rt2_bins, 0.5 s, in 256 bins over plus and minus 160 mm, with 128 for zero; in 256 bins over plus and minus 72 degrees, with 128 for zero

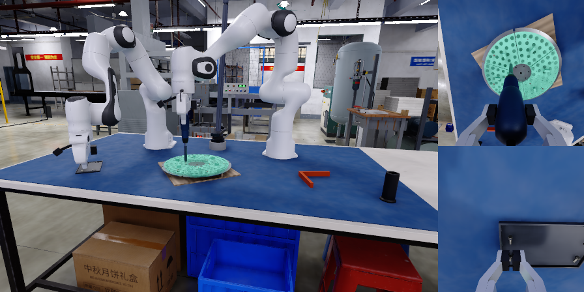R 541 -459 33, 0 0 -100, -83 -56 0, 4. L 436 -42 229, 0 1 -100, -97 -25 0, 36. Camera 1406 326 380, -95 -21 -24, -22 97 1

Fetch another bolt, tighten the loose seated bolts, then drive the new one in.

0 128 128 117 128 128 128 233 129 127 122 128 128 128 170
